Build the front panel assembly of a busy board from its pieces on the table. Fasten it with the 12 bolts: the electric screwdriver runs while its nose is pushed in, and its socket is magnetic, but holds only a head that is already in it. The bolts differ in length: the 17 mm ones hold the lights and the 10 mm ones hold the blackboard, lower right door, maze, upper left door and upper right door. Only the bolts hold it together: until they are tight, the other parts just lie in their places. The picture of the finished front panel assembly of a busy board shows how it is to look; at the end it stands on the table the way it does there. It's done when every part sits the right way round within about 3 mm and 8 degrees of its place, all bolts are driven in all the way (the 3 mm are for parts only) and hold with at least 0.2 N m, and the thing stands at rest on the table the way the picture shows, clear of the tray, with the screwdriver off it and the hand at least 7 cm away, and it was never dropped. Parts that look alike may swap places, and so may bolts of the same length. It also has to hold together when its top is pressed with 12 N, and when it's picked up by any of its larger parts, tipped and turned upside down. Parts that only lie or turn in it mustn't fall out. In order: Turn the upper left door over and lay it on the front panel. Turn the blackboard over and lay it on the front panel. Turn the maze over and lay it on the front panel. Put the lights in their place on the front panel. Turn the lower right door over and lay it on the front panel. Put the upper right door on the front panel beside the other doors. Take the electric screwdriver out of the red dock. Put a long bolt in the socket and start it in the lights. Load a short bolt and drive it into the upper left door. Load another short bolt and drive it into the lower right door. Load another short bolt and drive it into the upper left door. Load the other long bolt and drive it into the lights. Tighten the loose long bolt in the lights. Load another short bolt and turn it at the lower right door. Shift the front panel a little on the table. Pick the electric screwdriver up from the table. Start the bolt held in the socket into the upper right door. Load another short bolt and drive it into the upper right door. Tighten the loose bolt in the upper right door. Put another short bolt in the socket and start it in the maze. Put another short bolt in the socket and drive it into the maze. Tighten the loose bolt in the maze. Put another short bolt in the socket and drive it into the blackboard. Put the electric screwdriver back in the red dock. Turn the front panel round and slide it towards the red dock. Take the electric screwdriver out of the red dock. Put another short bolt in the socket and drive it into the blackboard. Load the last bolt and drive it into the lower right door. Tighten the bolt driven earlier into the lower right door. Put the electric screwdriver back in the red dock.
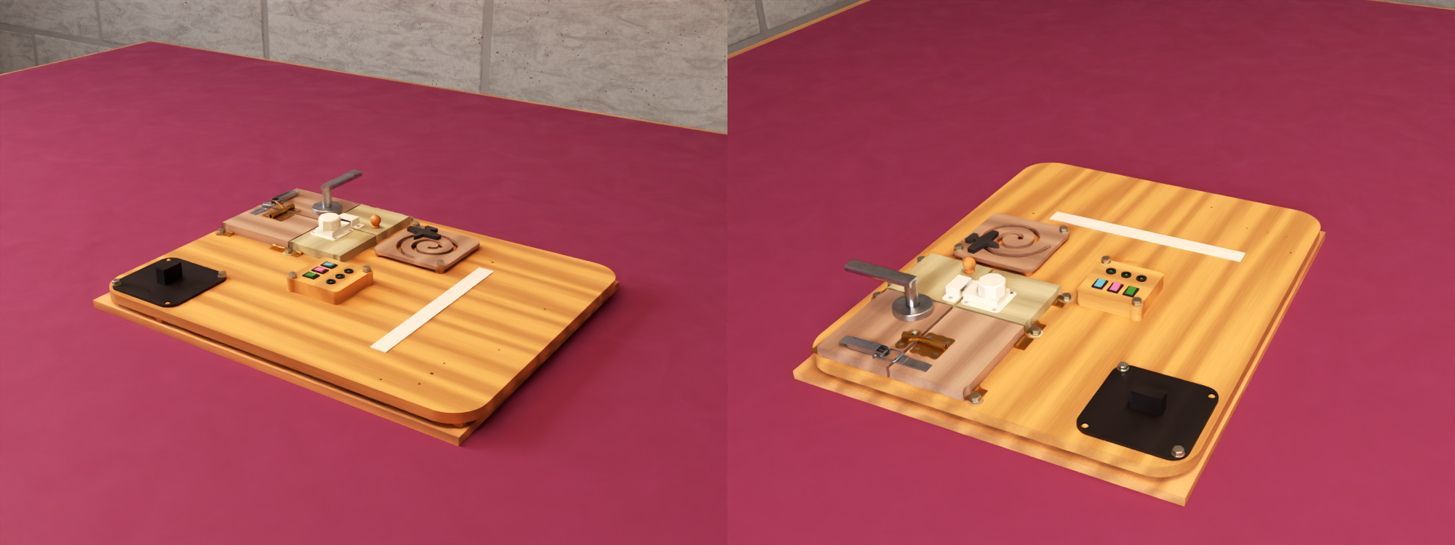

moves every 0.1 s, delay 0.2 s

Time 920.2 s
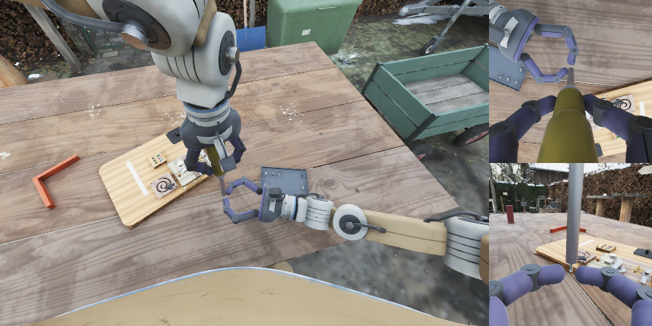C557 R485622303402500520520501598010t500486630i500513630e598593265 L485587303499600501408499460022t500519645i500480646e435499296 E500557

L499491499
L499492499
L499494499
hold
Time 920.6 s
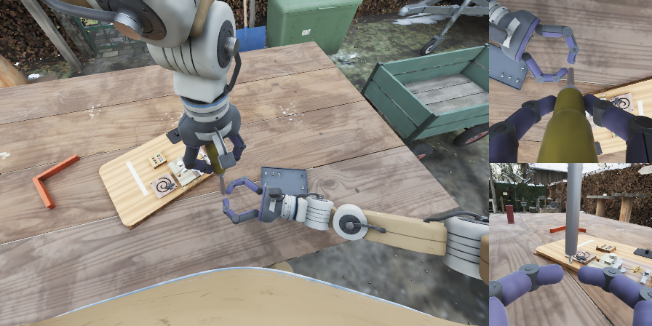C557 R485622303402500520520501598012t500486630i500514630e598593265 L485584303499600501408499460022t500519645i500480646e435498295 E500557

hold
hold
hold
hold
hold
